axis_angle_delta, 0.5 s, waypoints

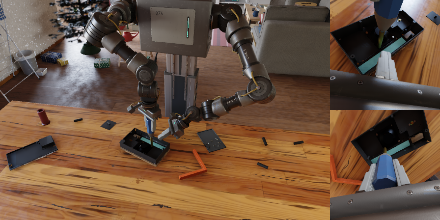R 469 -13 158, 1 0 -100, -53 -85 0, 34. L 435 23 64, 34 -72 -61, -91 -42 0, 0. Base. Camera 1221 291 892, -75 -23 -62, -28 96 -2

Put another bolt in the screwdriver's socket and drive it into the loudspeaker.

right position: 0.0 0.0 2.0; rotation: -0.95 0.29 -0.13 0.1; gripper: 0.0
left position: 0.0 0.1 -0.4; rotation: 0.82 0.58 0.00 0.6
base: 0.0 0.0 0.0
